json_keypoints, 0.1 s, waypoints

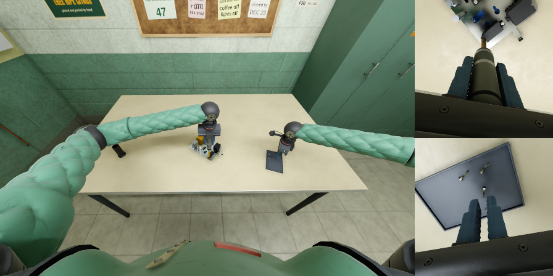R 625 -436 45, 0 0 -100, 89 -46 0, 10. L 636 -19 155, 0 0 -100, 0 -100 0, 30. Base. Head -1 47. Camera 142 -5 735, 67 -1 -74, -1 -100 0
{"right": {"points": [625.2, -436.4, 165.4, 611.6, -429.3, 45.5, 638.4, -443.2, 45.4]}, "left": {"points": [635.9, -19.1, 275.4, 635.8, -43.6, 155.4, 635.7, 6.1, 155.5]}, "base": [0.0, 0.0, 0.000], "head": [-0.011, 0.825]}

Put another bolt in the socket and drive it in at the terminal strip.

{"right": {"points": [626.0, -436.8, 165.2, 612.5, -430.0, 45.2, 639.3, -443.9, 45.2]}, "left": {"points": [636.0, -18.2, 276.2, 635.9, -28.3, 156.2, 635.8, -8.0, 156.2]}, "base": [-0.1, -0.1, 0.000], "head": [-0.020, 0.830]}
